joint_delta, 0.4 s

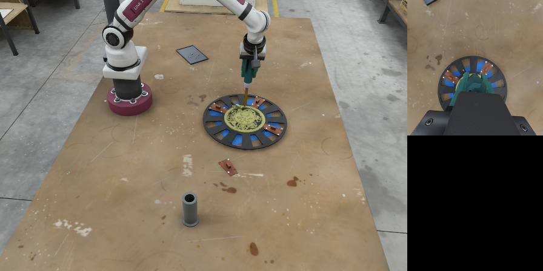R joints 9 37 86 1 74 -131, 447 13 915, -2 34 -94, 100 1 -2, 28. Camera 385 -996 1563, -7 72 -69, 100 10 0

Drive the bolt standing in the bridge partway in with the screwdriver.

R499495506501497501472
